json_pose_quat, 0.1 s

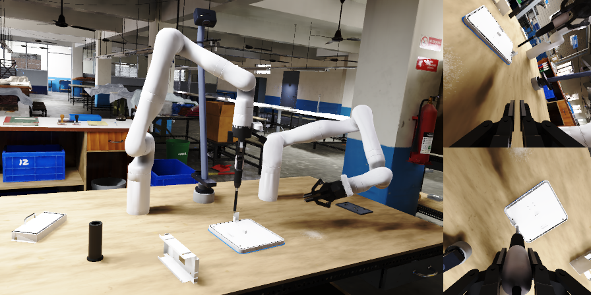R 317 -18 258, -1 1 -100, 87 -50 -1, 34. L 366 314 109, -46 -81 -36, -56 -5 83, 8. Camera 1456 -725 551, -86 47 -18, 47 88 8
{"right": {"position": [0.317, -0.018, 0.258], "rotation": [0.005, -0.865, -0.501, 0.001], "gripper": 0.034}, "left": {"position": [0.366, 0.314, 0.109], "rotation": [0.567, 0.723, -0.394, -0.010], "gripper": 0.008}}

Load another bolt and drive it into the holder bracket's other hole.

{"right": {"position": [0.317, -0.018, 0.248], "rotation": [0.003, -0.865, -0.502, 0.001], "gripper": 0.000}, "left": {"position": [0.365, 0.333, 0.110], "rotation": [0.533, 0.780, -0.321, -0.070], "gripper": 0.009}}
